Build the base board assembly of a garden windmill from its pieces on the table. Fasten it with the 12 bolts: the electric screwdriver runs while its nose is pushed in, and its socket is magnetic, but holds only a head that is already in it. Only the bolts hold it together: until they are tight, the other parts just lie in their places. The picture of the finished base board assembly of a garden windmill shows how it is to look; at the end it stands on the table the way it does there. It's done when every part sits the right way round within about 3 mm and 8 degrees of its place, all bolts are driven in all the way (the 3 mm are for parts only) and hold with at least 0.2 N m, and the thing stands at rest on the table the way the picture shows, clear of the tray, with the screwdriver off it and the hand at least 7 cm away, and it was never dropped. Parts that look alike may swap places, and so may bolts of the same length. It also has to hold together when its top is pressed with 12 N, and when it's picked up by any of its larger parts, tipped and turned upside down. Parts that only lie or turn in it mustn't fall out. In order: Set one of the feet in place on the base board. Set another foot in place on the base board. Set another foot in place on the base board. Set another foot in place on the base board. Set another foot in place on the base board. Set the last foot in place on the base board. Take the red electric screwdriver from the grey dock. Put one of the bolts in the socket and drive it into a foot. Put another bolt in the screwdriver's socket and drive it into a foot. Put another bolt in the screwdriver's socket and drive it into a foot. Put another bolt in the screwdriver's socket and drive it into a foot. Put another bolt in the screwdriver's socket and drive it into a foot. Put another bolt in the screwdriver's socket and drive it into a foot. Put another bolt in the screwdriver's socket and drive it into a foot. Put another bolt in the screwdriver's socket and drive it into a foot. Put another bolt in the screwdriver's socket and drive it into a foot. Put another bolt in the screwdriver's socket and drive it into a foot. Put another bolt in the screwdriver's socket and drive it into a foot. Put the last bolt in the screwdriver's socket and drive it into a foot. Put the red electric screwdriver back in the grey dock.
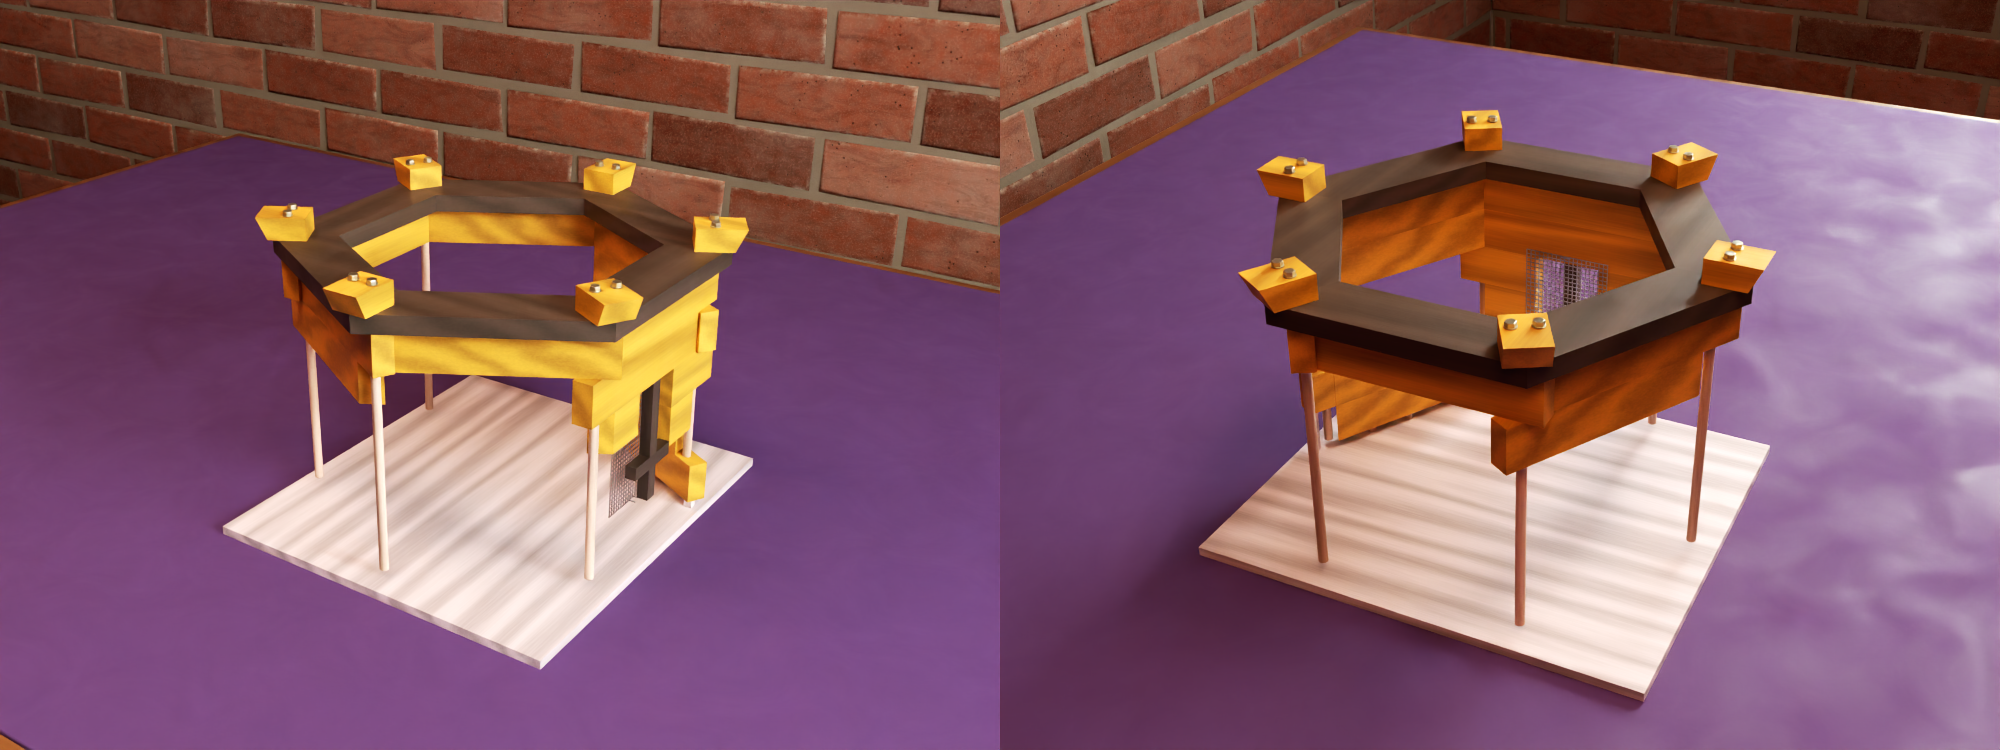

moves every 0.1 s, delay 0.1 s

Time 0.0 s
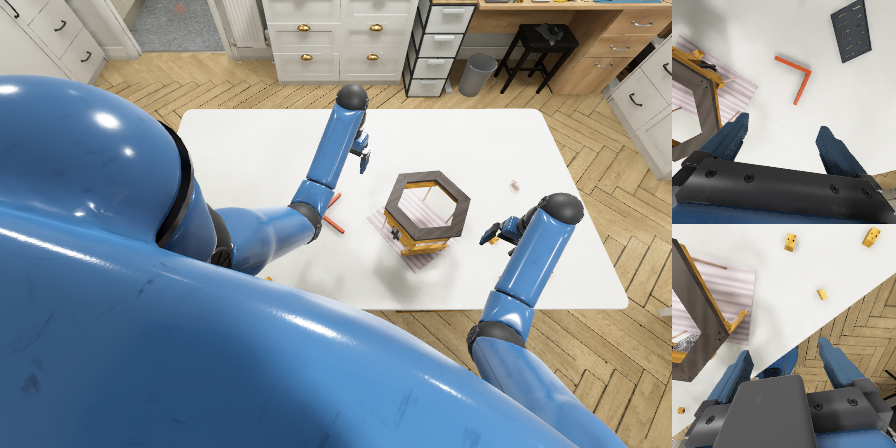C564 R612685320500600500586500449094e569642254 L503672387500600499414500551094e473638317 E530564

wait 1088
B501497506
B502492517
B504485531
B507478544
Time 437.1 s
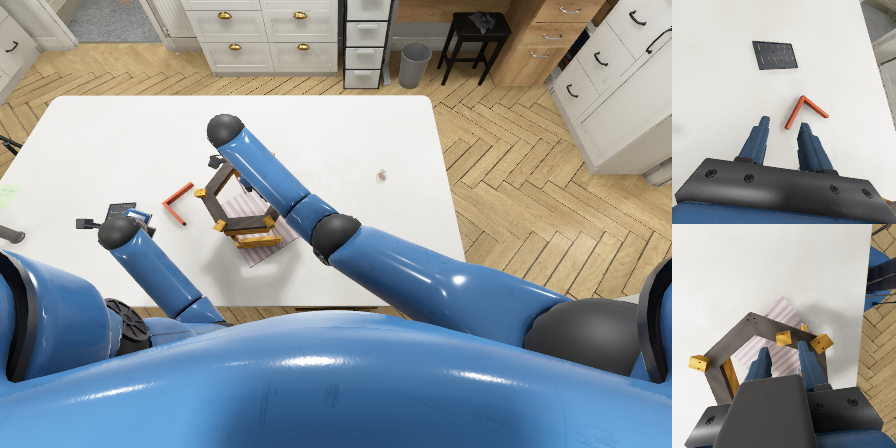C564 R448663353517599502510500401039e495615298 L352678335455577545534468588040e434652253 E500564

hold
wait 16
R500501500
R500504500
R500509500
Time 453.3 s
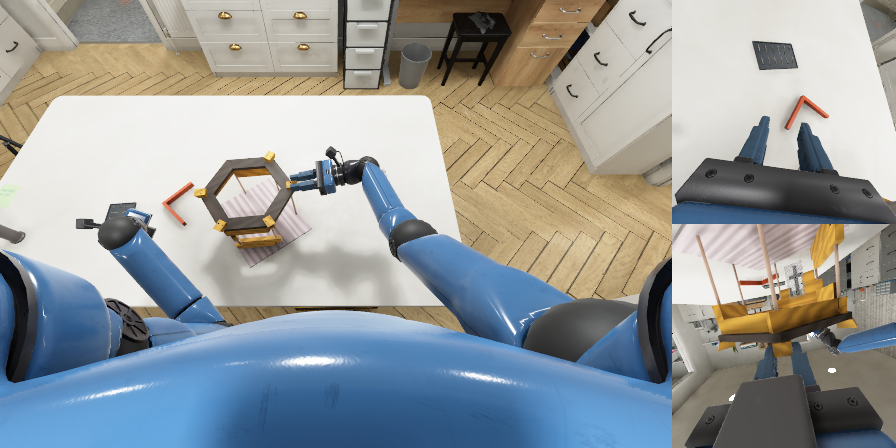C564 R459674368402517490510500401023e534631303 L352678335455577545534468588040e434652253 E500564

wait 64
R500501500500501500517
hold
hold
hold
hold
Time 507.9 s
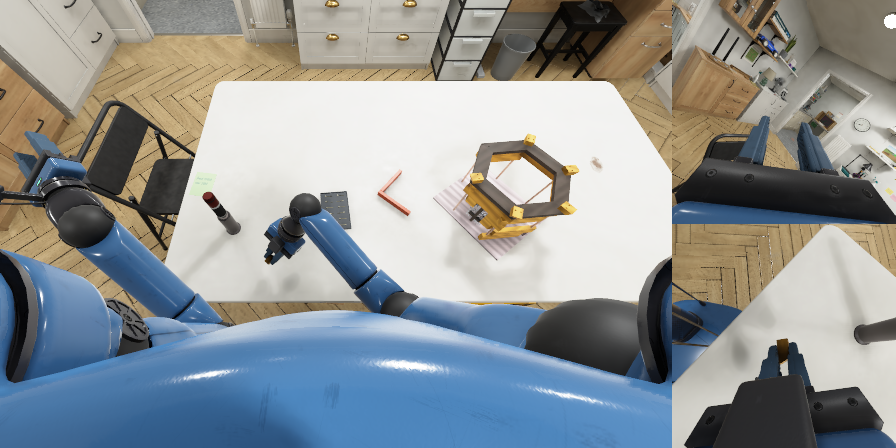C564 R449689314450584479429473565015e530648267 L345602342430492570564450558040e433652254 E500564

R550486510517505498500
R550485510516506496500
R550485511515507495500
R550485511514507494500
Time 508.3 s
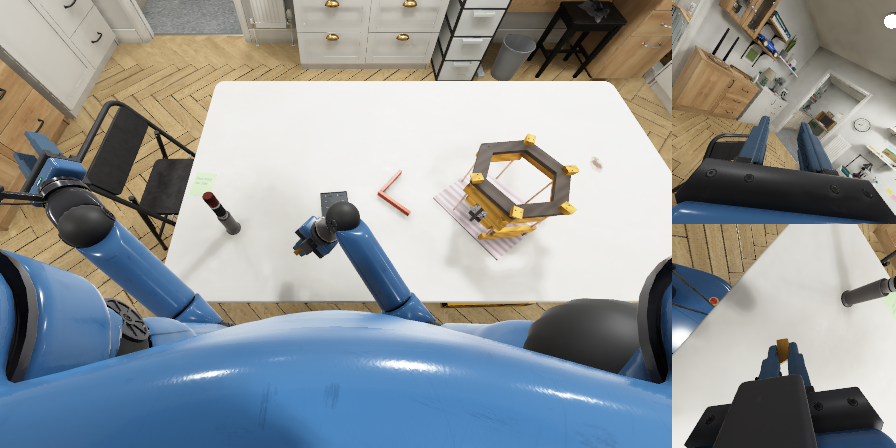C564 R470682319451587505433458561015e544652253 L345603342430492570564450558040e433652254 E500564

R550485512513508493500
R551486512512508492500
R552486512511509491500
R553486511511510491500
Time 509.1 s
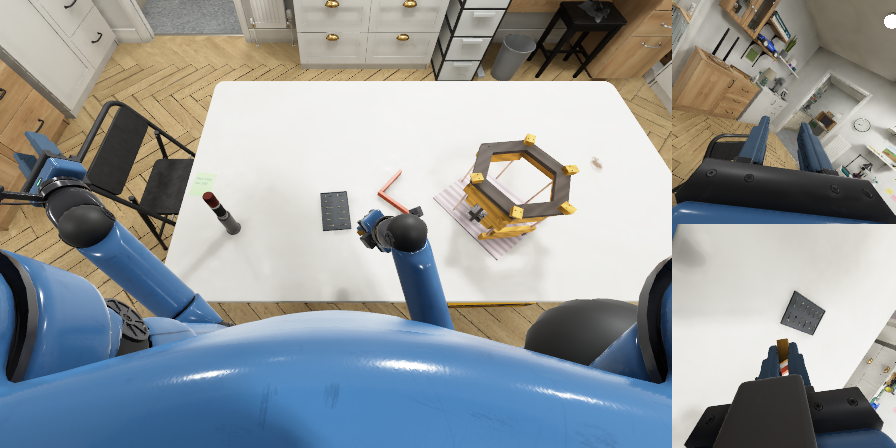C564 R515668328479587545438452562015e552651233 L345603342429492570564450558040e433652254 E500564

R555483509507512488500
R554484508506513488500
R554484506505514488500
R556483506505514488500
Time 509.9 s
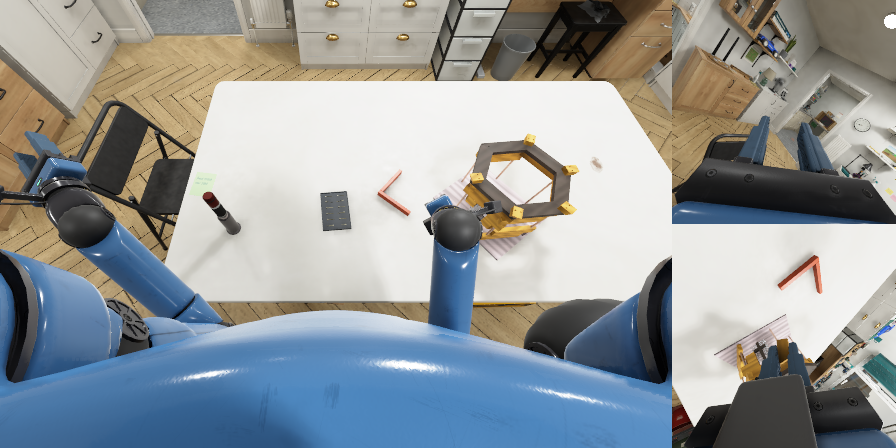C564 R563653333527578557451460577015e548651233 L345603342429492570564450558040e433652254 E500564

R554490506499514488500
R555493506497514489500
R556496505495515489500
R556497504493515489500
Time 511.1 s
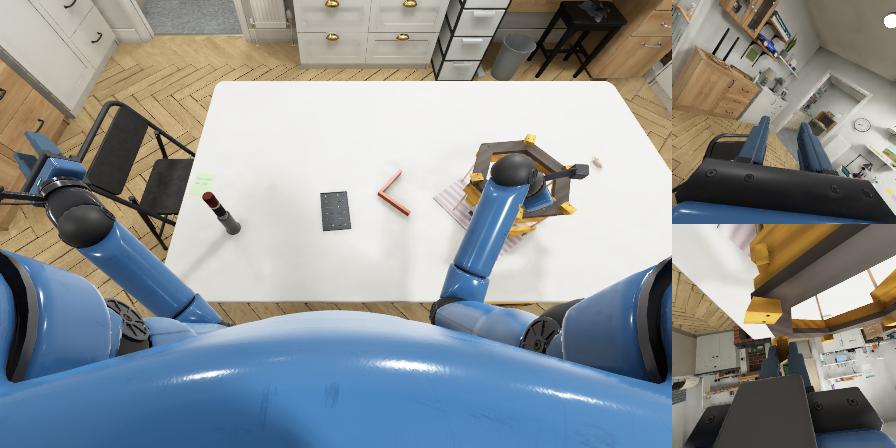C564 R627650338576564509489498599015e556649267 L345602342429492570564450558040e433652253 E500564

R501505500499500500500
hold
hold
hold
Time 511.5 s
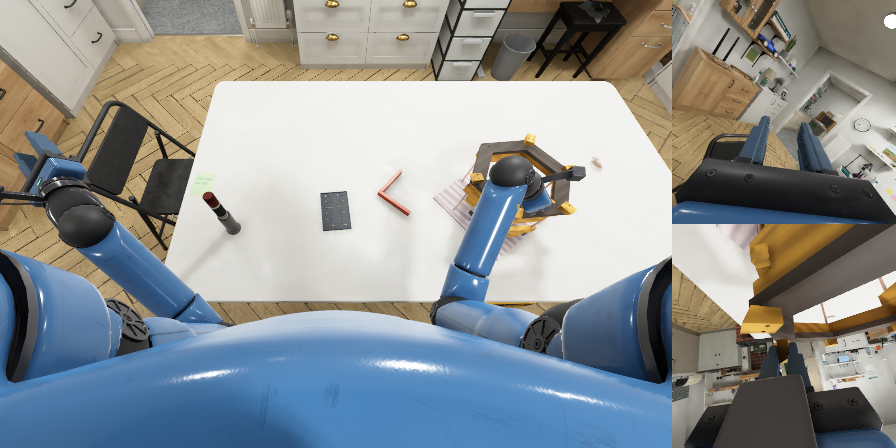C564 R628652338576564508490500600015e556649267 L345603342429492570564450558040e433652254 E500564

hold
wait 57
R500501500
R500502500500501500500
R500503500
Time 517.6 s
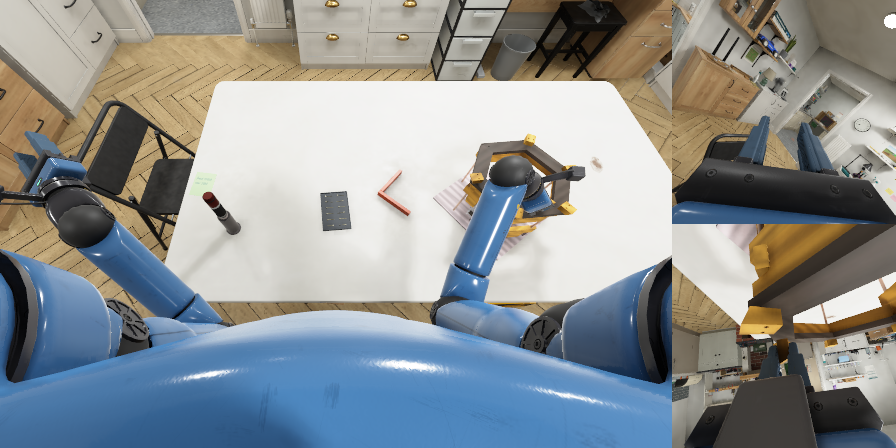C564 R628652338576564507490500600015e556649267 L345603342429492570564450558040e433652254 E500564

R500504500
R499505500
R499505500500501500500
R500504500
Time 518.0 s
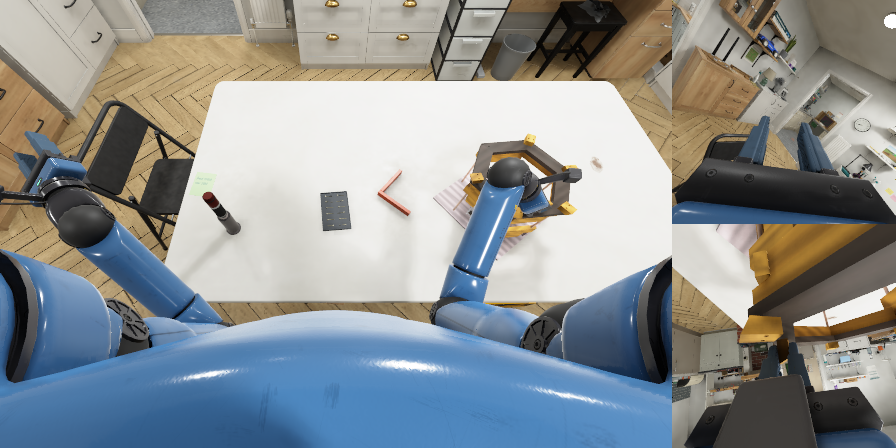C564 R628654338577564507491500600015e556649267 L345603342429492570564450558040e433652254 E500564

R500502500
R500501500
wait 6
R500501500500500500516
hold
hold
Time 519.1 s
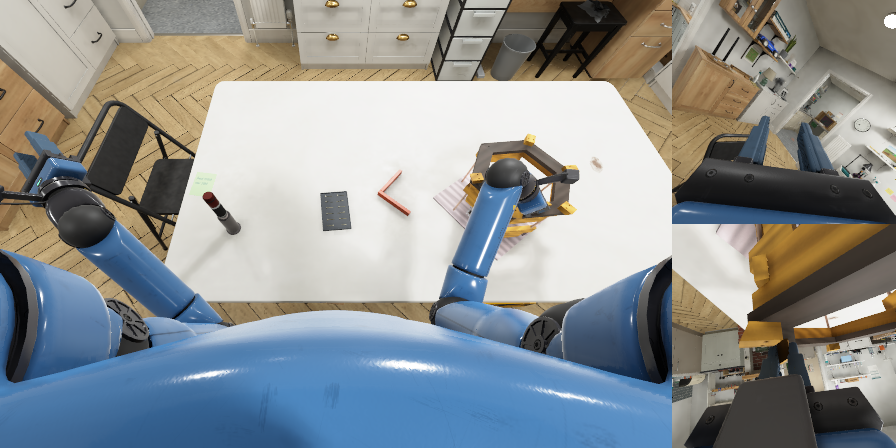C564 R628655338577564506492500600015e556649267 L345603342429492570564450558040e433652254 E500564

hold
hold
hold
hold
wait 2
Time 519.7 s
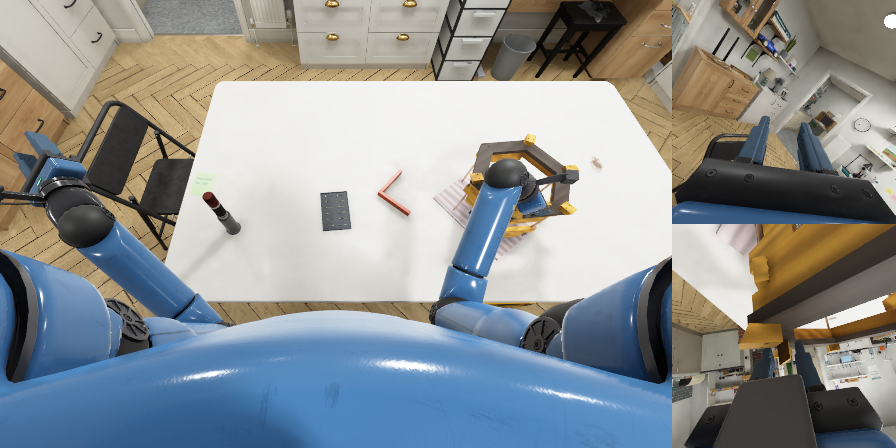C564 R628655338577564506492500600031e556649267 L345603342429492570564450558040e433652254 E500564

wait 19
R500498500
R500495500
R500491500
R500486499
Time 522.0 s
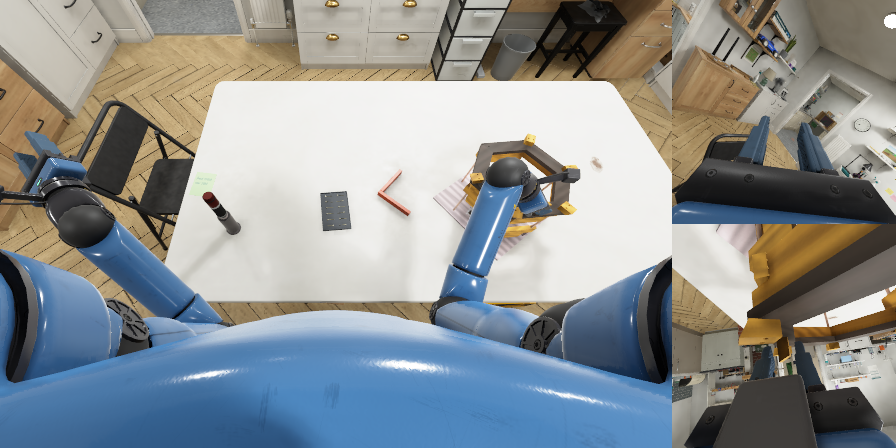C564 R628655338577564506492500600031e556649267 L345603342429492570564450558040e433652254 E500564

R499480499
R499476499501500502500
R499477500503501504509
R500483500507503508500
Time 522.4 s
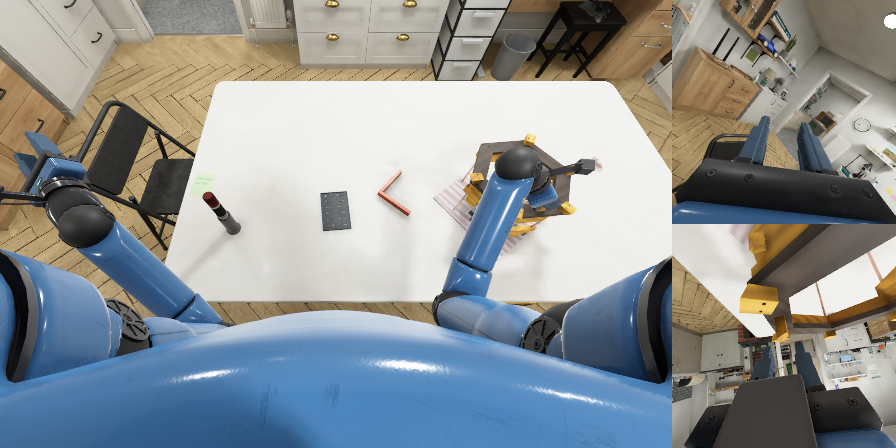C564 R628645338575565507492499600031e557648270 L345603342429492570564450558040e433652254 E500564

R501491499511505513500
R501498498515506519500
R500503498518507523500
R500503499519508524500
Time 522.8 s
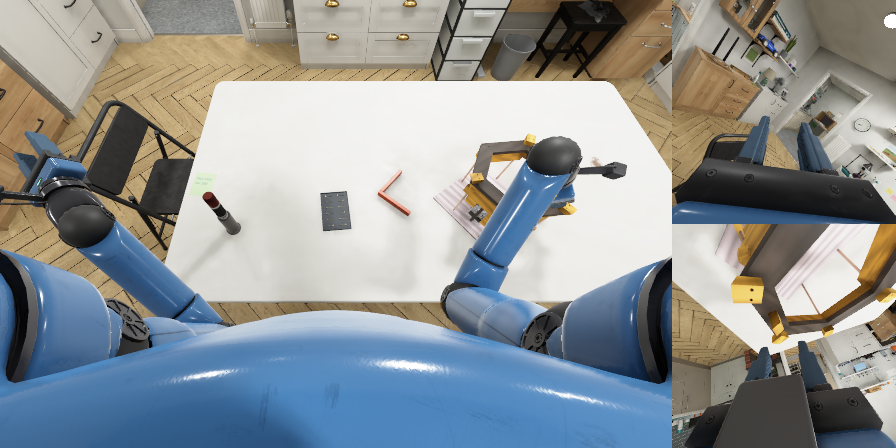C564 R628642338560579516502479598040e562647274 L345603342429492570564450558040e433652253 E500564

R501503500520508524500
R501502500520508524500
R501501500520508525500
R501499500520508525500
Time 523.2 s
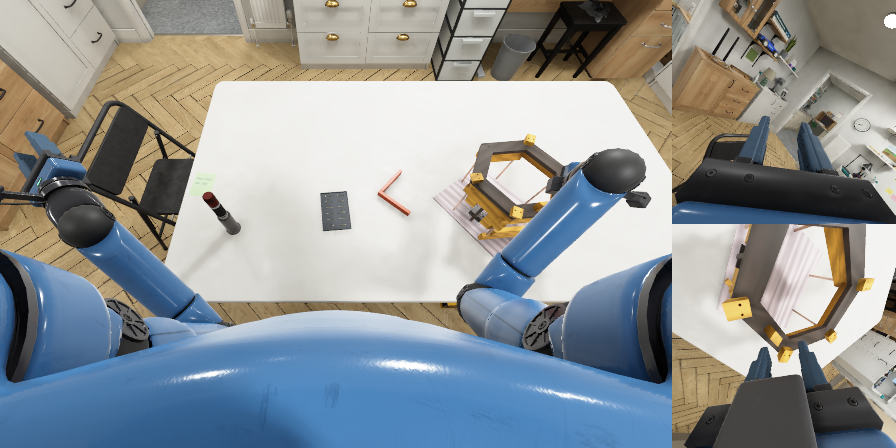C564 R628644338531588536526456586040e569645273 L345603342429492570564450558040e433652254 E500564

R500498500521508524500
R500498501521508524500
R500499501520508525500
R500498501520508525500
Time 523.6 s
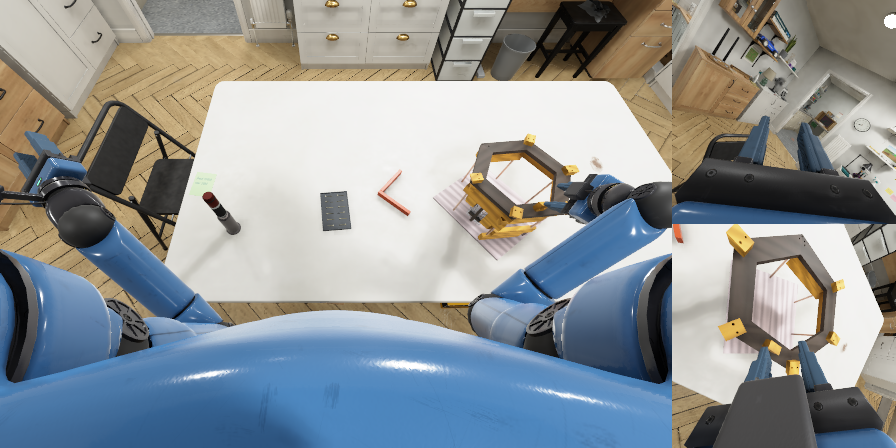C564 R628643338506580560554447565040e574646267 L345602342429492570564450558040e433652254 E500564

R500498501521508524500
R499500502521508524500
R498501502520508524500
R499501502520508524500
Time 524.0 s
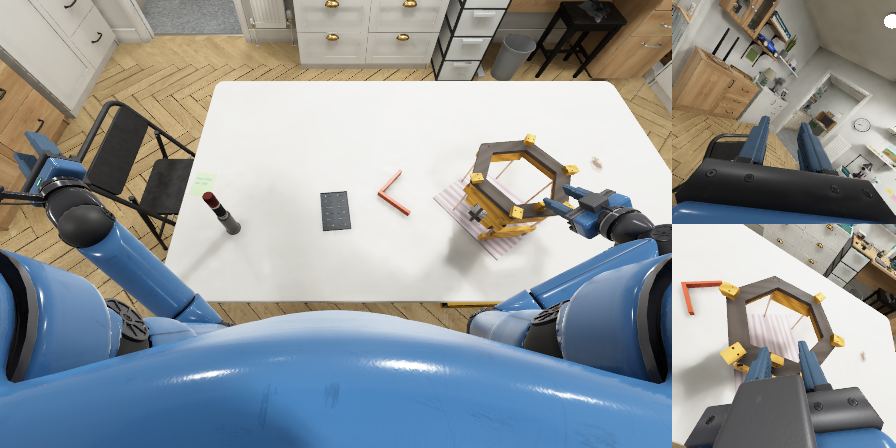C564 R628643339489556582580456541040e573647260 L345602342429492570564450558040e433652254 E500564

R499501502521508524500
R500501502521508524500
R500501501519508523500
R501501501517507520500
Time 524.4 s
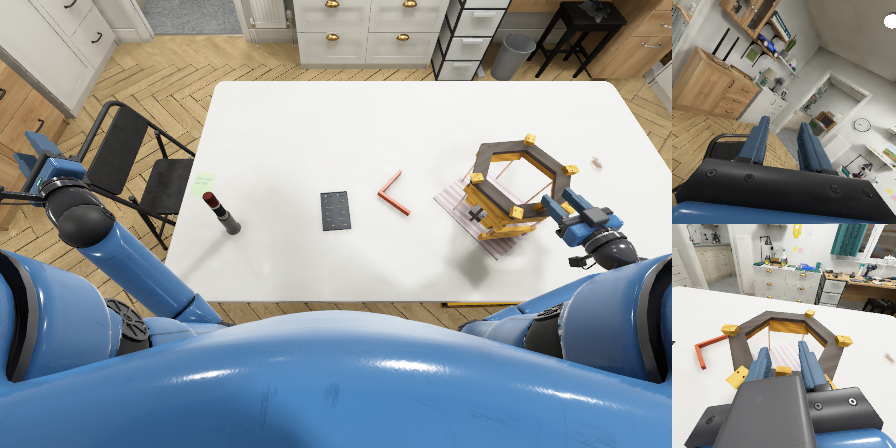C564 R628643339485523596596479520040e566650255 L345603342429492570564450558040e433652254 E500564

R501500500515506517500
R501500500510504512500
R500500500505502507500
R500500500
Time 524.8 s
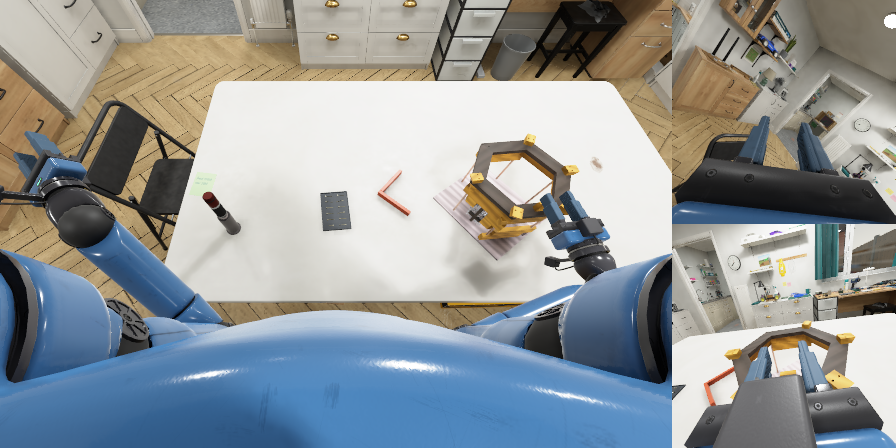C564 R629643339489503599599498511040e561651252 L345603342429492570564450558040e433652254 E500564

R500499500501500500500
R500499500
hold
hold
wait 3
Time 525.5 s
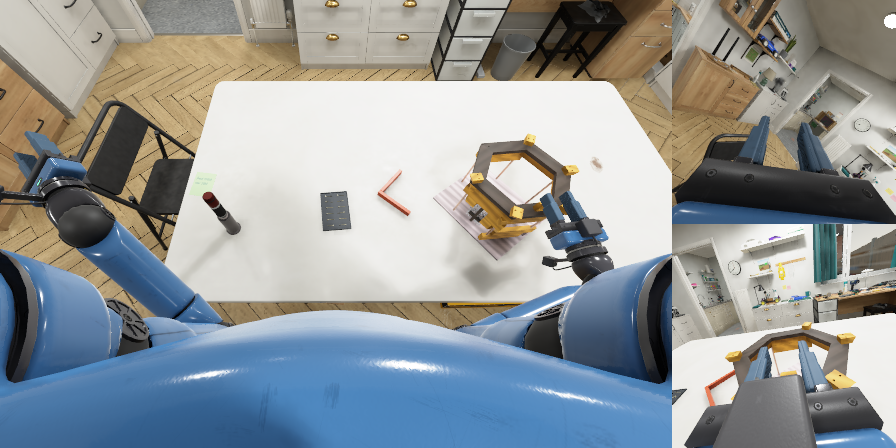C564 R629643339490500599599500510040e561651252 L345603342429492570564450558040e433652254 E500564

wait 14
R500502500
R500505500
R500509501
R500513501500501500500
R500516500
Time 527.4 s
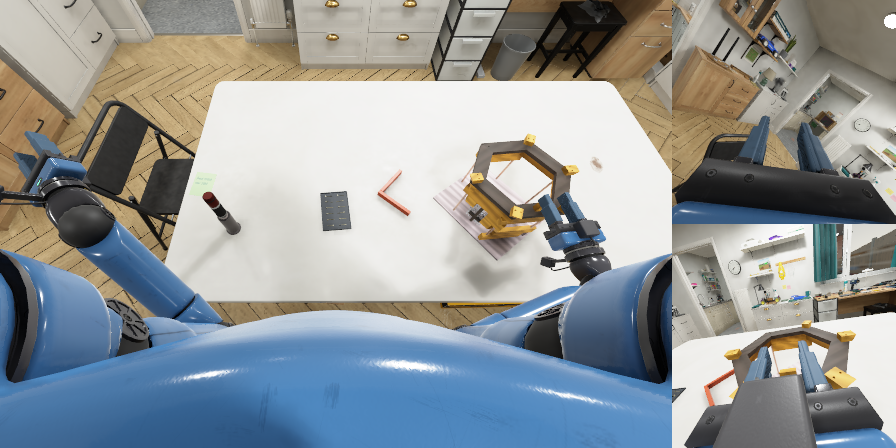C564 R629646340490500599599500510040e561651252 L345603342429492570564450558040e433652254 E500564

R500518500
R500516500
R500512500
R500507499
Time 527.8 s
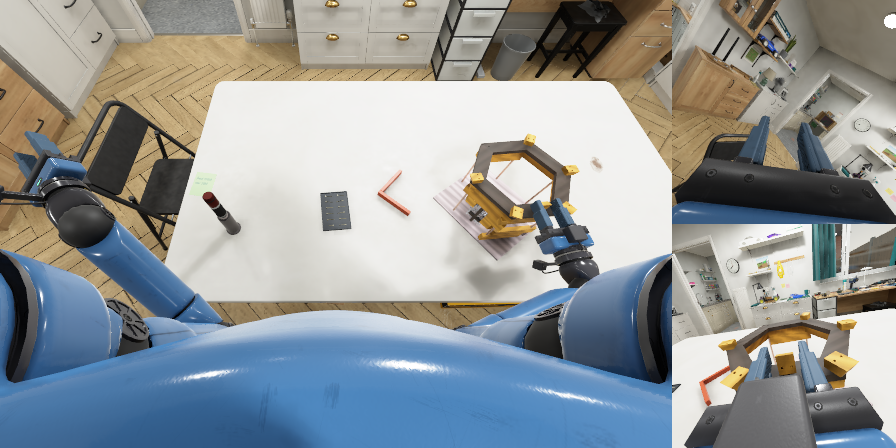C564 R629653340490500600600500510040e560651252 L345603342429492570564450558040e433652254 E500564

R500503499
R500502500
hold
hold
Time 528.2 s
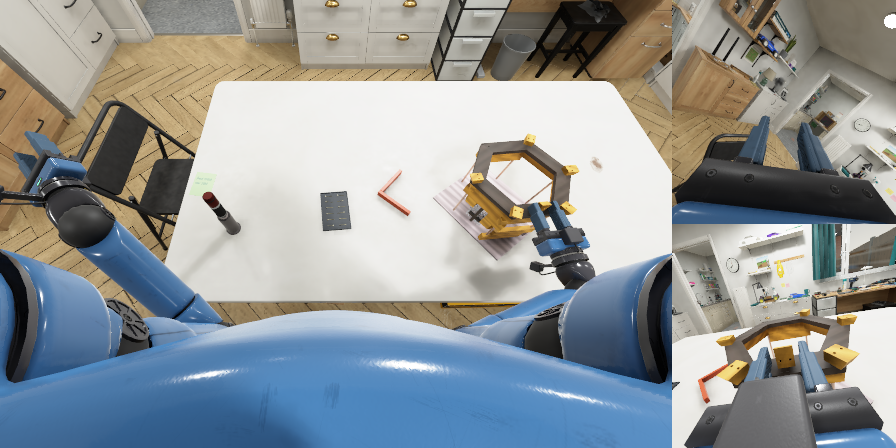C564 R629655340490500600600500510040e560651252 L345603342429492570564450558040e433652254 E500564

R500499500500500500460
hold
hold
hold
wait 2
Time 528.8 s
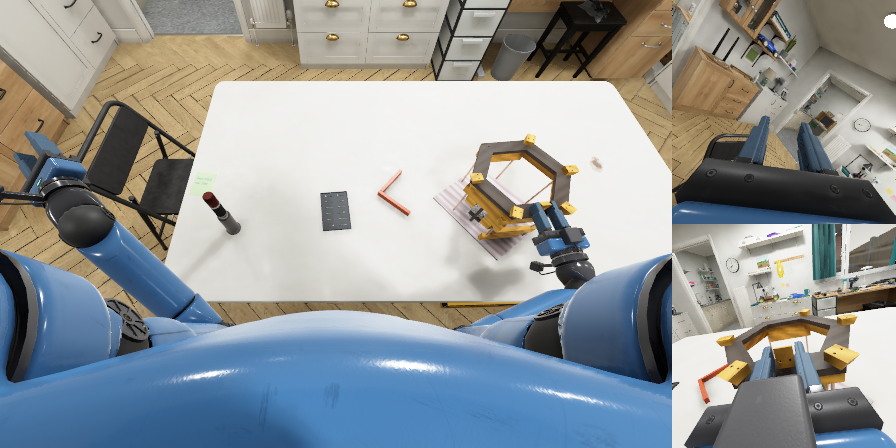C564 R629655340490500600600500510023e560651252 L345603342429492570564450558040e433652254 E500564

hold
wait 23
R500498500
R500494500
R499488501499499500500
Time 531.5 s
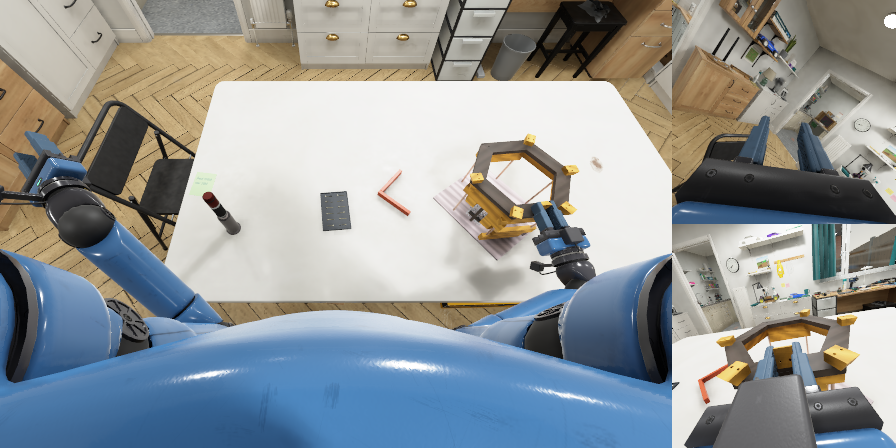C564 R629655340490500600600500510023e560651252 L345603342429492570564450558040e433652254 E500564

R497484503497498500500
R494484510492495498500
R491488518487491497500
R487495527481487496500
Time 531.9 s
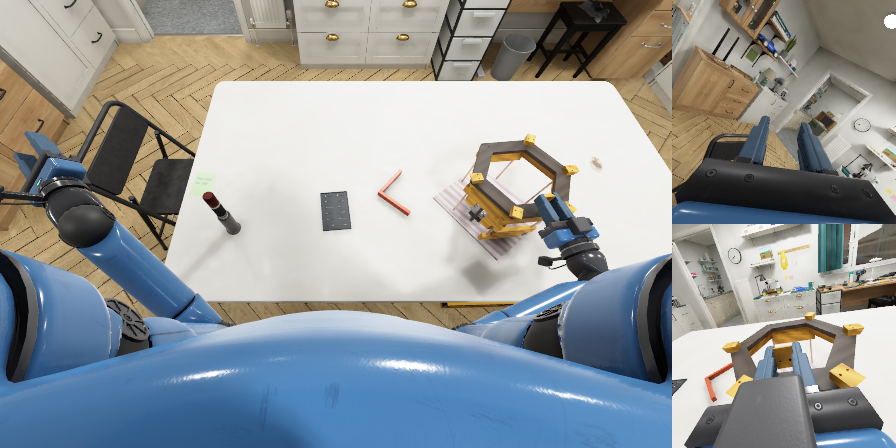C564 R627648343485509598599499515023e562651253 L345603342429492570564450558040e433652254 E500564

R484500534476484494500
R482503537472483492500
R482503537470484491500
R483504536470486489500 L500500500
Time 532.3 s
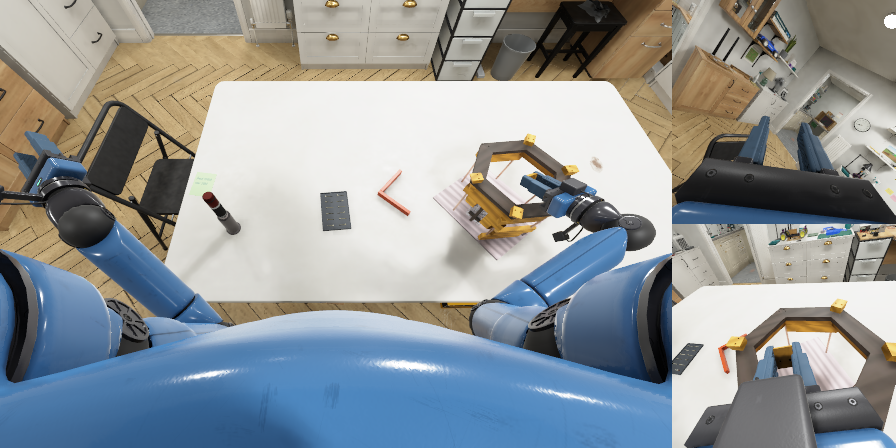C564 R619649358466546582592500538023e574646264 L345602342429492570564450558040e433652254 E500564

R484504535471488487500
R484503537471490486500
R485502539471491484500
R486501538472493482500
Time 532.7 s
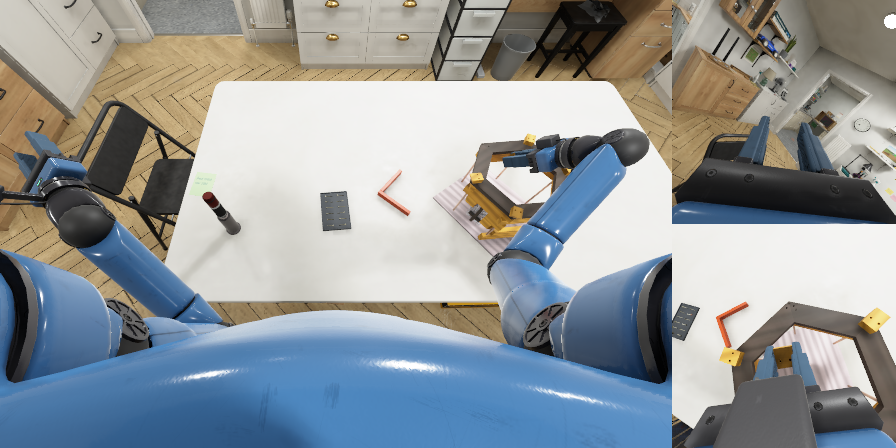C564 R613650372466578552585503552023e584634287 L345602342429492570564450558040e433652254 E500564

R488500536474495481500
R489501533478497481500
R491503528482499483500
R494507519489500488500
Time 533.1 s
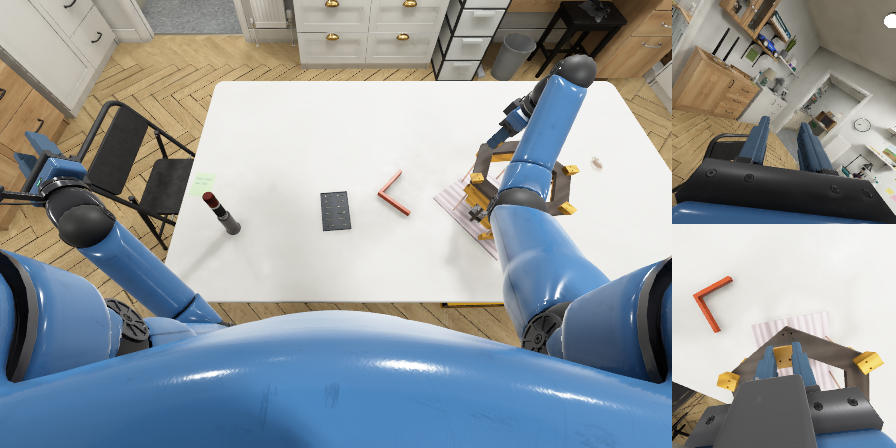C564 R607651390490599511581502558023e581616312 L345603342429492570564450558040e433652253 E500564

R497510510495500493500
R500511503498500497500
R501507500
R501504500
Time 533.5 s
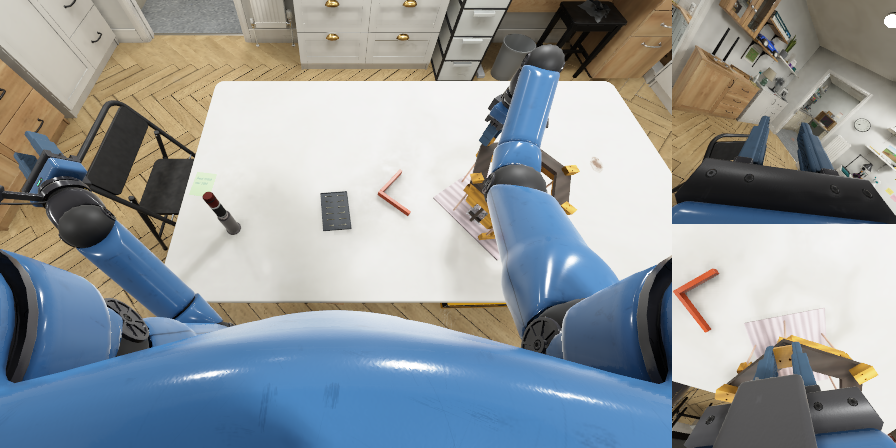C564 R606655394499600502581500558023e577608319 L345603342429492570564450558040e433652253 E500564

hold
hold
hold
hold
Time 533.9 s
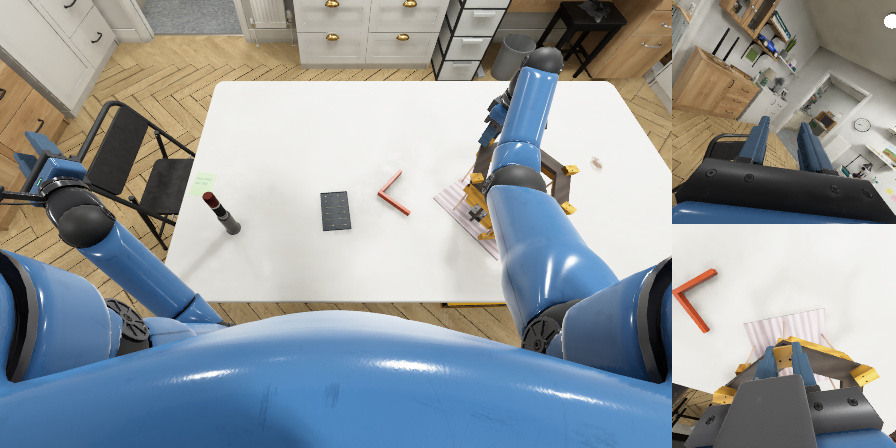C564 R606656394499600502581499558023e577608319 L345603342429492570564450558040e433652253 E500564

hold
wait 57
R500501499499499499500
R500503499
R500505500498500499500
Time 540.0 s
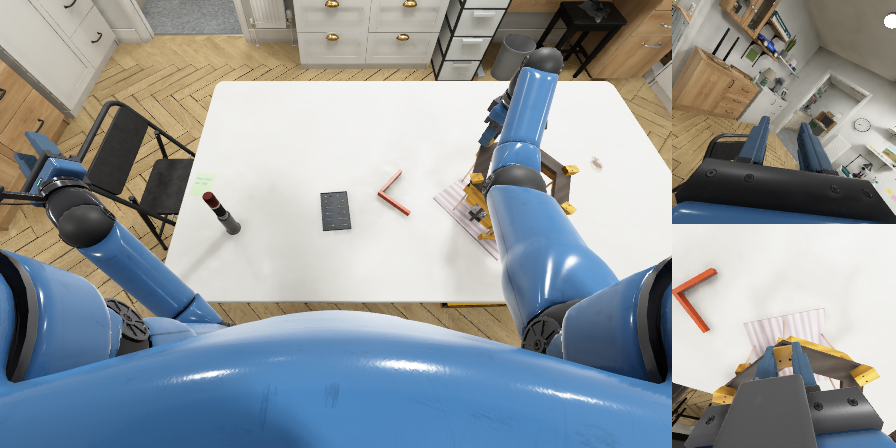C564 R606656394500600502581499558023e576608319 L345603342429492570564450558040e433652253 E500564

R500505500
R500504500
R500504499500499500500
R501503499
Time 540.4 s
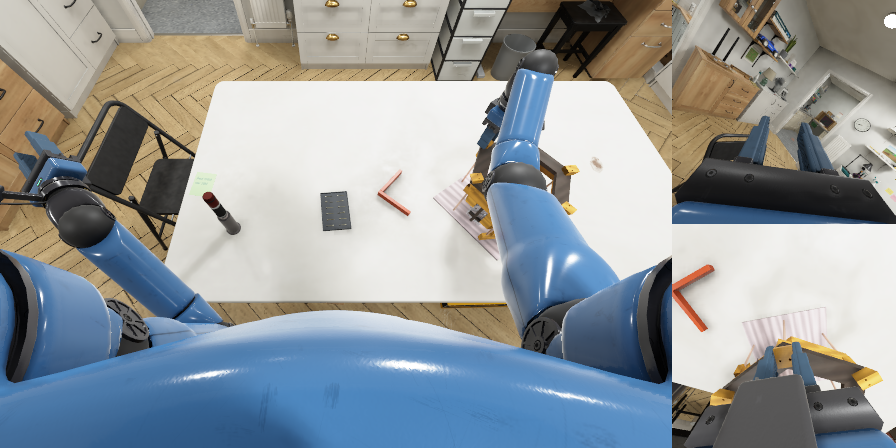C564 R606658394501600500581500559023e576607320 L345603342429492570564450558040e433652253 E500564

hold
R500501500
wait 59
R500501500500500500516
hold
hold
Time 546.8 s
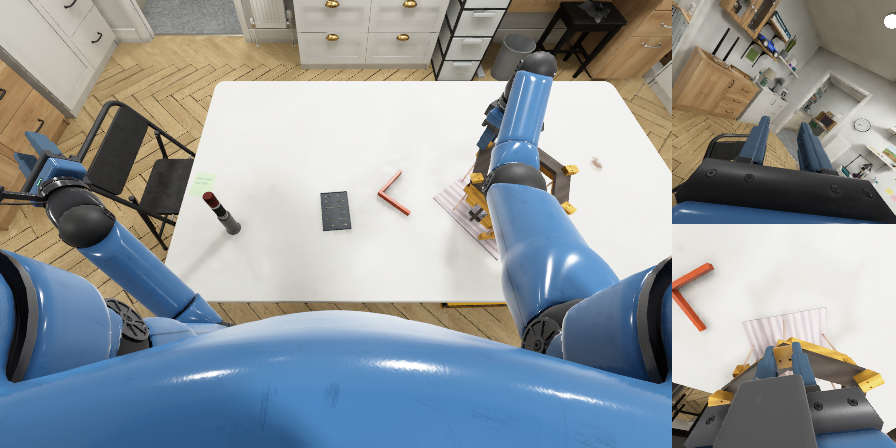C564 R606659394501600500581500559023e576607320 L345603342429492570564450558040e433652254 E500564

hold
hold
hold
hold
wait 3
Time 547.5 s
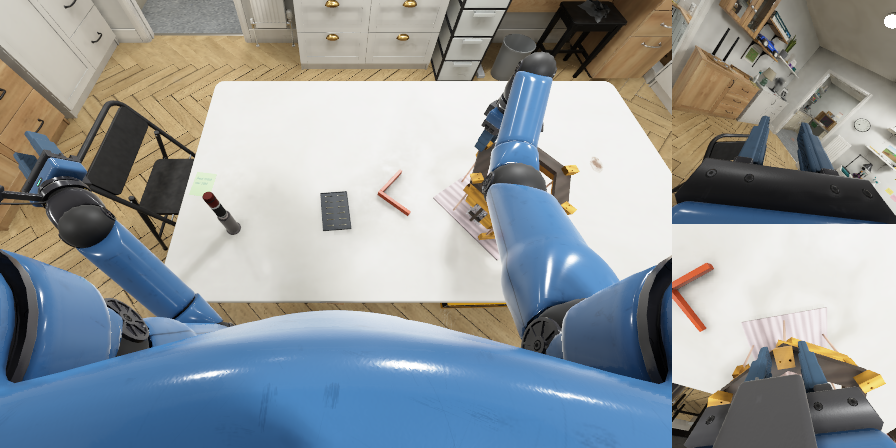C564 R606659394501600500581500559039e576607320 L345603342429492570564450558040e433652253 E500564

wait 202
R500497500
R500494500
R500487500
R500480499
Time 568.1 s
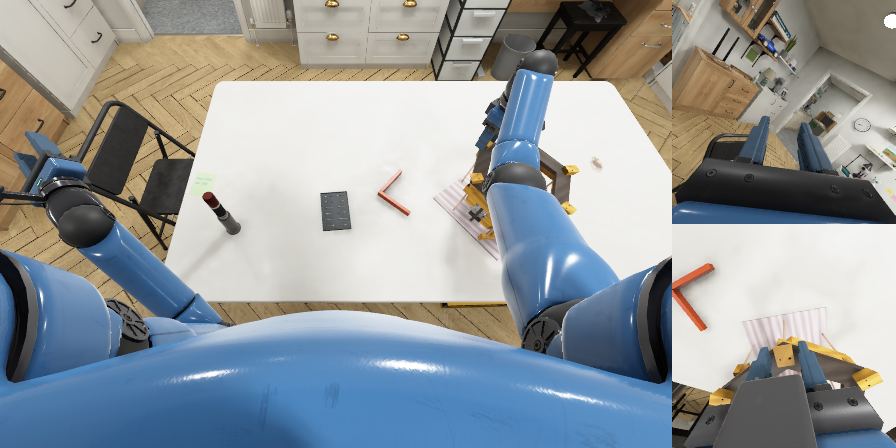C564 R606658394501600500581500559039e576607320 L345603342429492570564450558040e433652253 E500564

R498476499501500500500
R495476499503499500520
R489482499508496500500
R482490498513494500500
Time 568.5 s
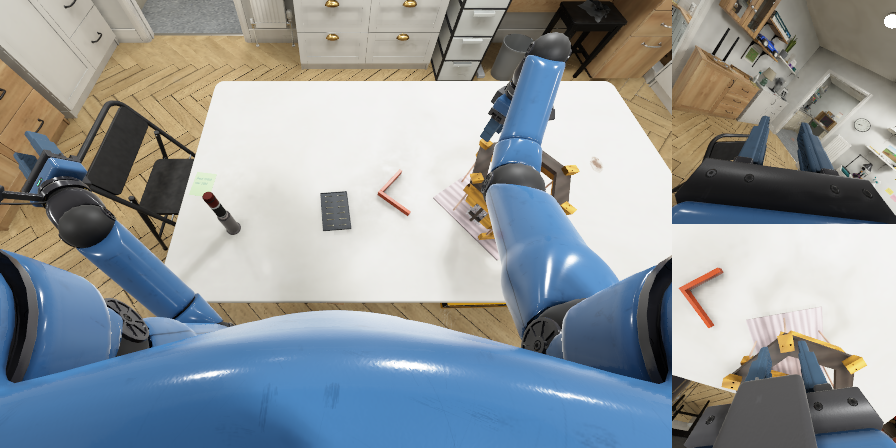C564 R604647393501600504580497560040e576608320 L345603342429492570564450558040e433652253 E500564

R474498497517492501500
R468503496520489501500
R461505494521487502500
R456506493520486504500
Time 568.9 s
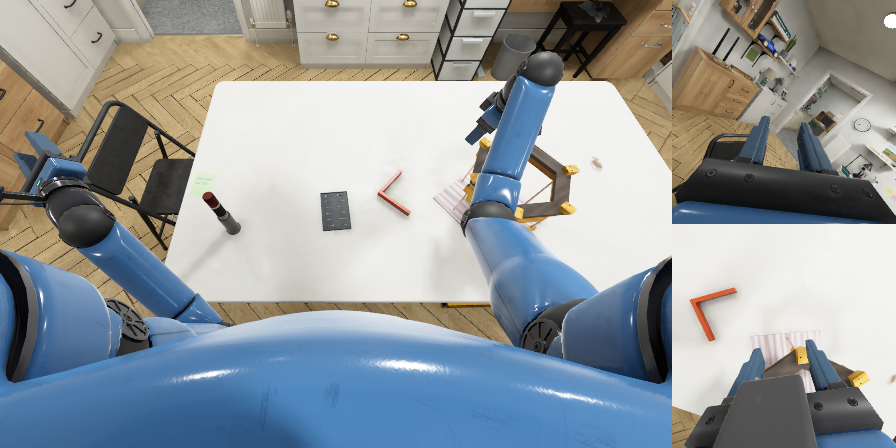C564 R594646392498596526572483567059e570624309 L345603342429492570564450558040e433652253 E500564

R452507491517486505500
R450508489515485506500
R448508488514484508500
R448509487512484509500
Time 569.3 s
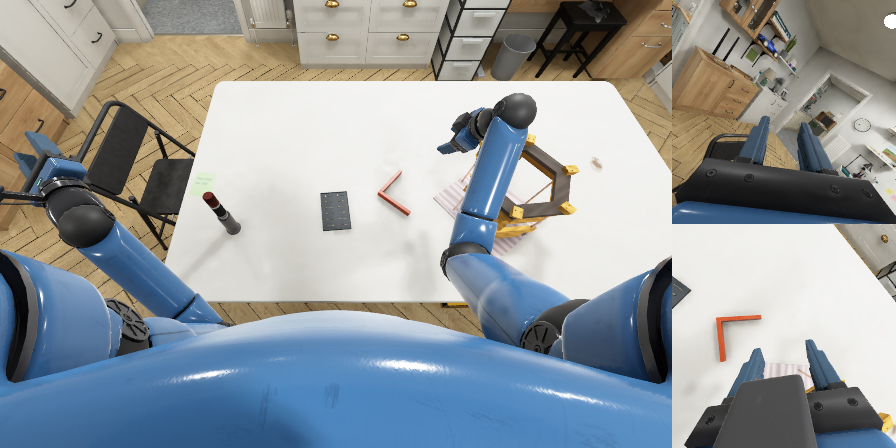C564 R571650388481584551557467575059e562638293 L345603342429492570564450558040e433652253 E500564

R447509486511485509500
R447508485510486510500
R447507485509486511500
R447508485508486511500
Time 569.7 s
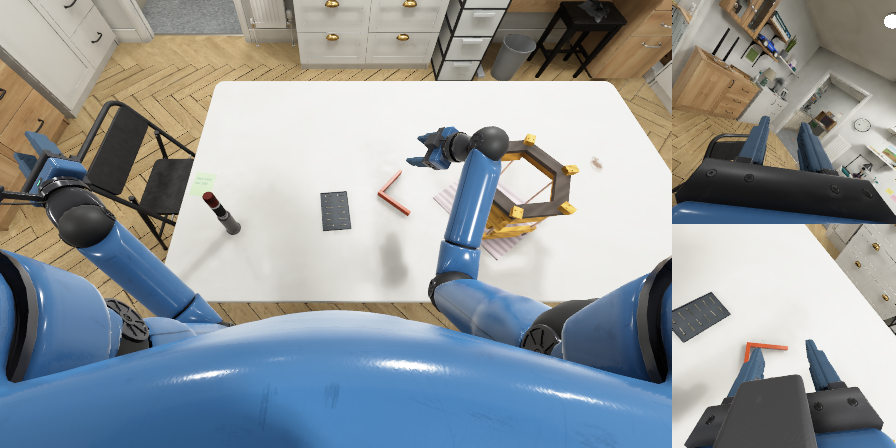C564 R550653382461573557546462580059e556646280 L345603342429492570564450558040e433652253 E500564

R447509485506487511500
R448508485505488512500
R448507485505488513500
R447508484504488513500
